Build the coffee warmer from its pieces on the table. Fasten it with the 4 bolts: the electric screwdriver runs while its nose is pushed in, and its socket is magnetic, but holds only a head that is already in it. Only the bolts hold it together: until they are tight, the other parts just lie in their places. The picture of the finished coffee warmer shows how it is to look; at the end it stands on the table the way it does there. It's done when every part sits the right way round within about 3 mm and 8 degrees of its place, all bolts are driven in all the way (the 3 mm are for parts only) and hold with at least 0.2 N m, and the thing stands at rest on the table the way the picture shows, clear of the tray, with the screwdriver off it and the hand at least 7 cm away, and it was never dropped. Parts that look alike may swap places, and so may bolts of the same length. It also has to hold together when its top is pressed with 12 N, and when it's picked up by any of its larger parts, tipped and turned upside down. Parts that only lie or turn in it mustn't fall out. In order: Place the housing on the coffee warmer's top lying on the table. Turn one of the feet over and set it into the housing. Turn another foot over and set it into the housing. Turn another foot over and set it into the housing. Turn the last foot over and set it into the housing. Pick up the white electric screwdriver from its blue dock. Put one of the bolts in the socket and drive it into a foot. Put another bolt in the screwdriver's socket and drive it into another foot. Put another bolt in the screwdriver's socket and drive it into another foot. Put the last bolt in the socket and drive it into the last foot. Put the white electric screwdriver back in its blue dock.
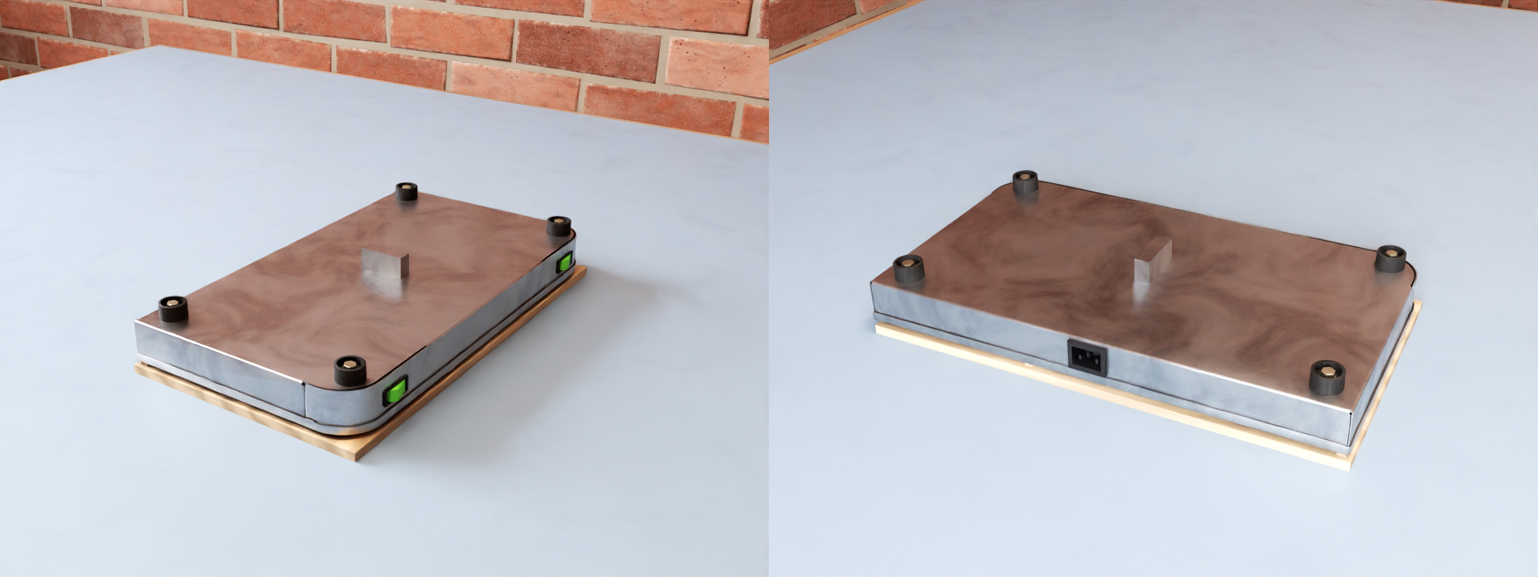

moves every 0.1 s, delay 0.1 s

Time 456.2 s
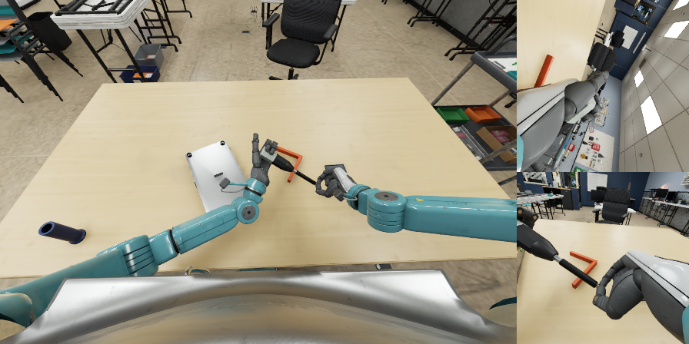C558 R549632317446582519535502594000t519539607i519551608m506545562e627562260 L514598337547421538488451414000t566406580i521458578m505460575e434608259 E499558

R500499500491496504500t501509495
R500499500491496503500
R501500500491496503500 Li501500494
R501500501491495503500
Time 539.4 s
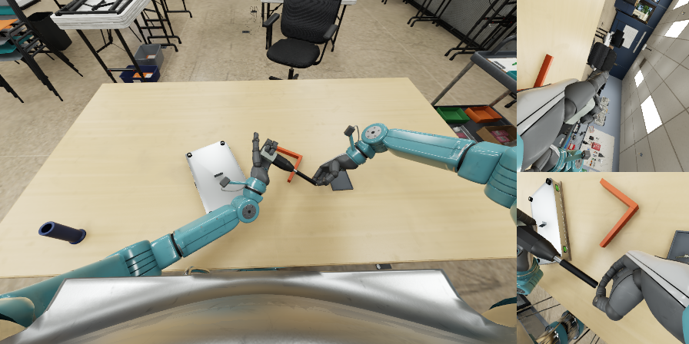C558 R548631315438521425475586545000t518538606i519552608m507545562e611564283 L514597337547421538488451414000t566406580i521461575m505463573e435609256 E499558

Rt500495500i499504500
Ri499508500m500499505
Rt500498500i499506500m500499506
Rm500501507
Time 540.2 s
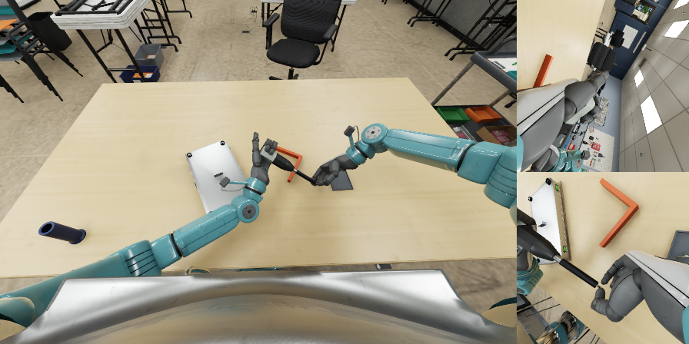C558 R548631315438521425475586545004t518533606i518560608m507544572e611564283 L514597337547421538488451414000t566406580i521461575m505463573e435609256 E499558

R507500503 L492495503
R508500505 L488495504501501502500
R506499506499501499500 L485495504503502504500
R498498502496504497500 L481495503506504506500
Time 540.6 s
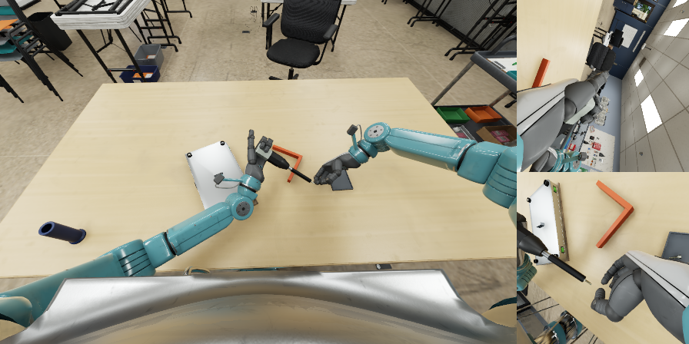C557 R550628320439521424474586545004t518533606i518560608m507544573e610561287 L509592341549421537489452413000t566406580i521461575m505463573e432606258 E499558

R489498498495506496500 L479494502508505509500
R480499493493509495500 L477493499509506511500
R471499488491511493500 L477493495510507512500
R467499485490512492500 L478491490511507512500
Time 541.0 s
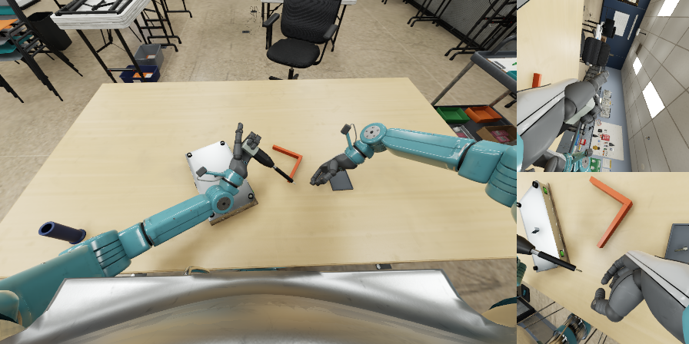C558 R545631315431519430485591539004t518533606i518560608m507544573e611563283 L502593338562425523487461409000t566406580i521461575m505463573e419604261 E499558

R466499484490513492500e499493504 L479488484511507512500
R466500483490513492500 L480486478510506513500
R465500483490513493500 L480485473510506514500
R465500483490513493500 L480485469510506514500
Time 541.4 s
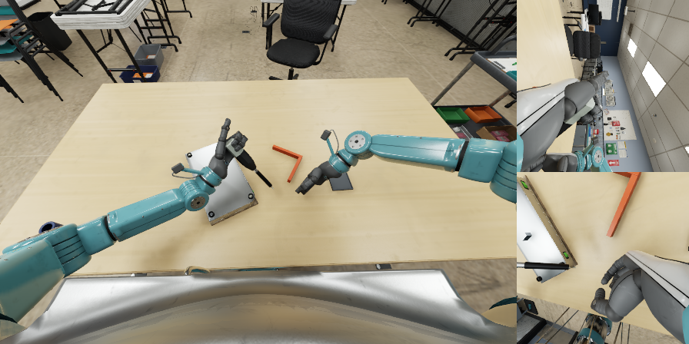C558 R530631309422518440502596526004t518533606i518560608m507544574e611561284 L493589330576436506485472405000t566406580i521461575m505463573e403596262 E499558

R465498484490513492500 L480484467511506514500
R465497484489513492500e486491515 L480486466510506514500
R464497483489512492500 L481490468510507514500
R464498483490512492500 L483494469510507514500
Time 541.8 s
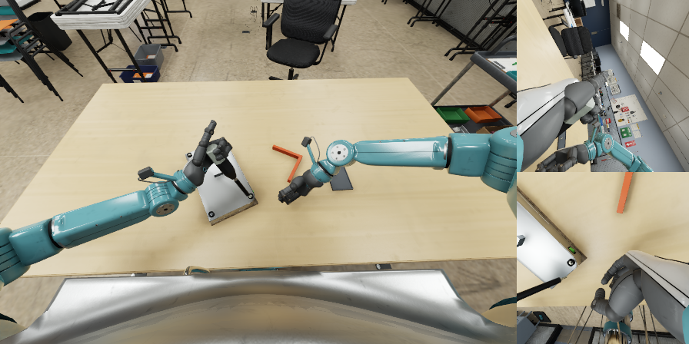C557 R514627305415519451516598510004t518533606i518560608m507544574e606556293 L484581318588453493483483403000t566406580i521461575m505463573e387581257 E499558

R464499483490513492500 L485496470510507514500
R464499484489513492500 L487497470510507514500
R464498484489513492500 L489498469510507514500
R467499485491512493500e466487519 L492501471508506513500
